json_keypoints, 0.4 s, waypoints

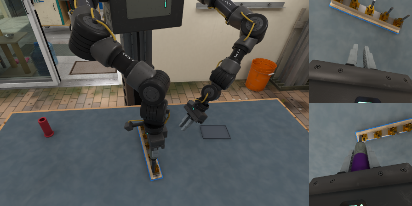R 601 -161 185, 0 0 -100, -99 13 1, 31. L 479 38 116, 0 -57 -82, -100 0 0, 15. Camera 1005 -327 777, -71 29 -64, 37 93 1
{"right": {"points": [601.2, -161.7, 304.8, 626.1, -164.8, 184.6, 575.2, -158.1, 184.9]}, "left": {"points": [479.6, 106.4, 214.1, 461.5, 37.8, 115.7, 496.7, 37.8, 115.6]}}

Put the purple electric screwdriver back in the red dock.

{"right": {"points": [591.5, -180.8, 358.7, 601.2, -181.4, 238.6, 581.0, -178.8, 238.7]}, "left": {"points": [479.9, 106.3, 213.9, 461.9, 37.7, 115.5, 497.2, 37.7, 115.4]}}
